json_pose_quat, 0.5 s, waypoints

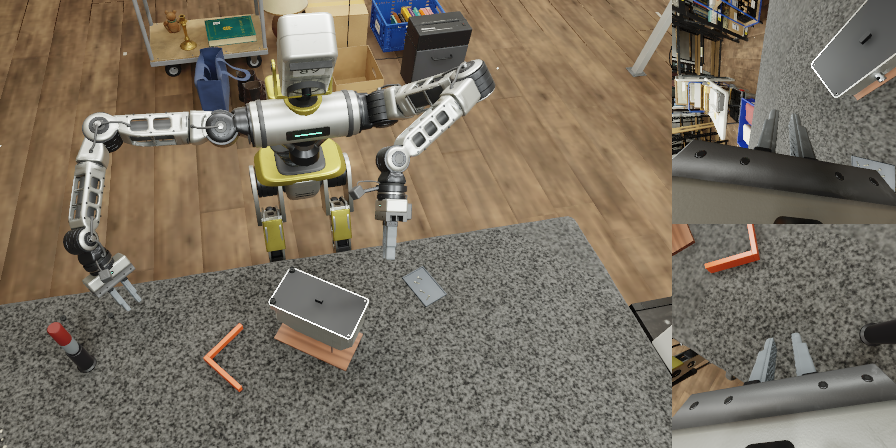R 378 -523 111, 39 32 -86, 63 -78 -1, 23. L 526 106 367, 75 -18 -64, -65 2 -76, 16. Base. Camera 1125 -171 1316, -59 15 -79, 21 98 3
{"right": {"position": [0.378, -0.523, 0.111], "rotation": [0.090, -0.910, -0.321, -0.248], "gripper": 0.023}, "left": {"position": [0.526, 0.106, 0.367], "rotation": [0.240, -0.604, 0.674, -0.351], "gripper": 0.016}, "base": [0.000, 0.000, 0.000]}

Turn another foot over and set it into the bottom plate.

{"right": {"position": [0.350, -0.605, 0.051], "rotation": [0.089, -0.910, -0.321, -0.247]}, "left": {"position": [0.526, 0.106, 0.368]}}
